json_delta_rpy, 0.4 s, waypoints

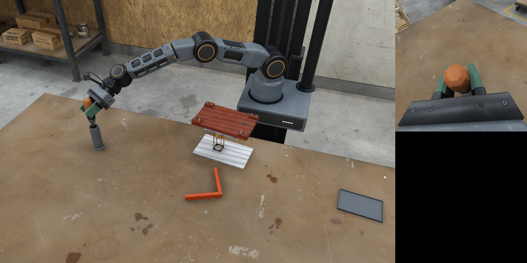R 536 -612 195, 76 -44 -48, -50 -86 0, 29. Base. Camera 1387 123 979, -72 -24 -65, -32 95 0

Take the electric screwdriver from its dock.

{"arm": {"position": {"x": 0.0, "y": -0.2, "z": 69.4}, "rotation": {"roll": -0.1, "pitch": -0.1, "yaw": 0.0}, "grip": 0.00}, "base": {"forward": 0.1, "left": 0.0, "turn_left": 0.0}}
